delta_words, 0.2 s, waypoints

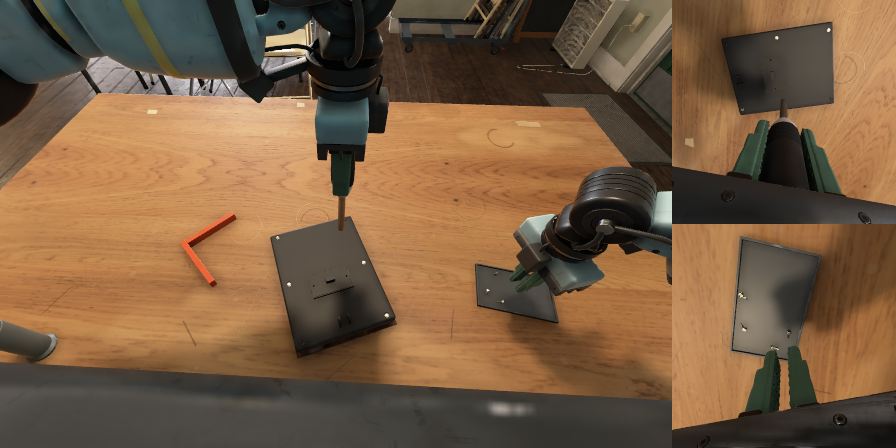R 329 469 216, 0 100 -1, 20 -1 -98, 10. L 7 265 272, 0 100 0, 5 0 100, 31. Base. Head 3 54. Camera 555, 0 81 59, 100 0 0

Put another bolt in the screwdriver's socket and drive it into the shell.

R left 6 down 3 near 4 cw 13 L up 1 close 30 B500500500
